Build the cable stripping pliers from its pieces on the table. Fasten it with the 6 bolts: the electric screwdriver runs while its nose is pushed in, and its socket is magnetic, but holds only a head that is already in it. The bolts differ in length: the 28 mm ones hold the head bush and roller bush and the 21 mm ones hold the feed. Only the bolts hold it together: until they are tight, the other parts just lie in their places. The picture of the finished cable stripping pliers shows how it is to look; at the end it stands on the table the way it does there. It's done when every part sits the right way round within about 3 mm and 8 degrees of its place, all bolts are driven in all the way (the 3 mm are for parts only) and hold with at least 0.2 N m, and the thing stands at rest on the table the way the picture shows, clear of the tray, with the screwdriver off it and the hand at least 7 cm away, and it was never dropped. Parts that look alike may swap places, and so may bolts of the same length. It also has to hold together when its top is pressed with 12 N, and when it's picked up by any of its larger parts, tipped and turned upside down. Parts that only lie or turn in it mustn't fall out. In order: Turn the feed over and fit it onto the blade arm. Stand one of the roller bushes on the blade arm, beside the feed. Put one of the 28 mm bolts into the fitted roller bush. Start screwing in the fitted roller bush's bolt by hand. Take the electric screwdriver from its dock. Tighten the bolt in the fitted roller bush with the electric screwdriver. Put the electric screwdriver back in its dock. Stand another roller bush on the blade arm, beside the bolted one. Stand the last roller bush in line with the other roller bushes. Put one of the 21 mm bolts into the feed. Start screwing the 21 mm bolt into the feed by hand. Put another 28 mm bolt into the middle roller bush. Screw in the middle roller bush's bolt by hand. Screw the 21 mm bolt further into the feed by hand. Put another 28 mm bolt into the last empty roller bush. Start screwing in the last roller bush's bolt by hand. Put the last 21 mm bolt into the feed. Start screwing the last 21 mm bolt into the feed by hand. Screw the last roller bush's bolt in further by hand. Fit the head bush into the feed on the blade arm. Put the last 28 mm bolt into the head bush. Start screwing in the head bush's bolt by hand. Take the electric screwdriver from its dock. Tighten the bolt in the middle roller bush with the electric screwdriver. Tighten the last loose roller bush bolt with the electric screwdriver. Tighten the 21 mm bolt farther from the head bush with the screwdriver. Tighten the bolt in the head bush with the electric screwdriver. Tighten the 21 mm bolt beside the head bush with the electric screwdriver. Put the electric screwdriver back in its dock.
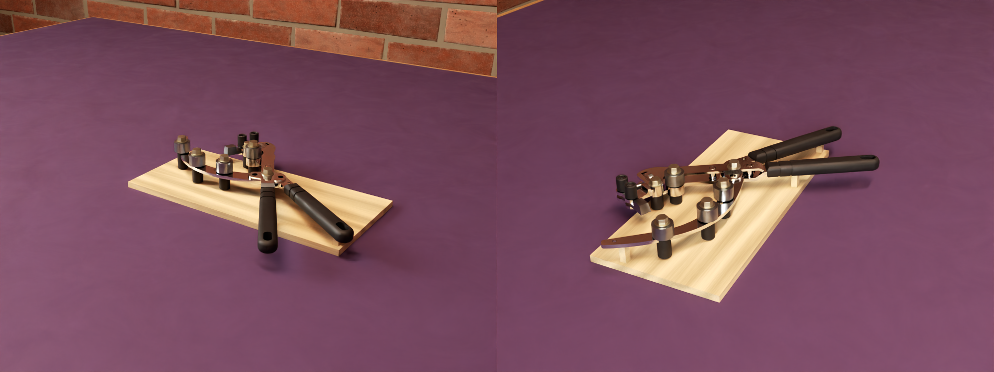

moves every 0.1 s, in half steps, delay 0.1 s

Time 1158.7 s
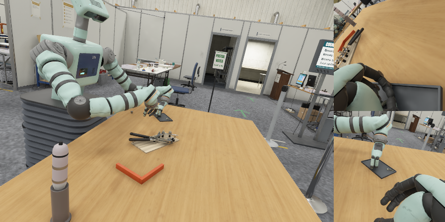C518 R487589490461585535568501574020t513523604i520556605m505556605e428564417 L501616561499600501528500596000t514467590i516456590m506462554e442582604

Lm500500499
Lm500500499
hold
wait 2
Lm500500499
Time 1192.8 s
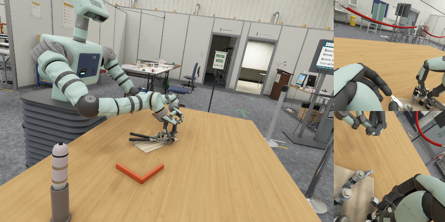C518 R517604466501600491599500513001t513532604i520546605m505546605e433564424 L523598496460549423411501546004t514473591i515448592m505464562e452582571

hold
hold
hold
hold
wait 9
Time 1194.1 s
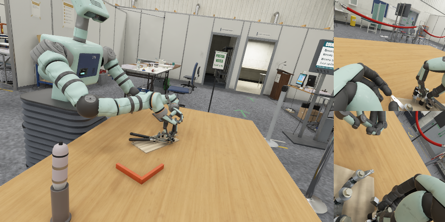C518 R517604466501600491599500513001t513532604i520546605m505546605e433564424 L523598496460549423411501546004t514473591i515448592m505464562e452582571

hold
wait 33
R497498500501500499500
R497498500504500498500
R497498500507500495500
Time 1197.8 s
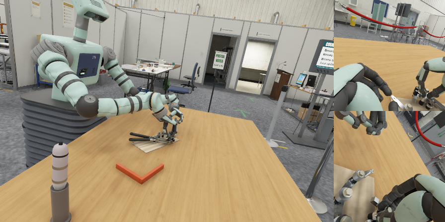C518 R517605466502600493599499513001t513532604i520546605m505546605e432564423 L523598496460549423411501546004t514473591i515448592m505464562e452582571

R496500499507500495500
R497500497506500497500
hold
Ri500501500m500501500
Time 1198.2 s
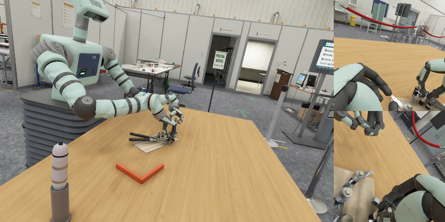C518 R517605466504600497599496513001t513532604i520546605m505546605e431565422 L523598496460549423411501546004t514473591i515448592m505464562e452582571

Rt500498500i500503500m500503500
Rt500495500i500505500m500505500
Rt500494500i500506500m500506500
hold
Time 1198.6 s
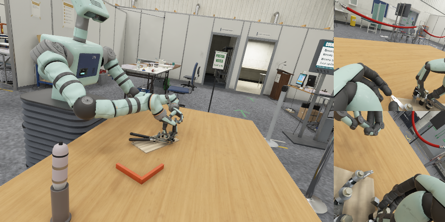C518 R517605466504600497599496513009t513529604i520550605m505550605e431565422 L523598496460549423411501546004t514473591i515448592m505464562e452582571

hold
hold
hold
hold
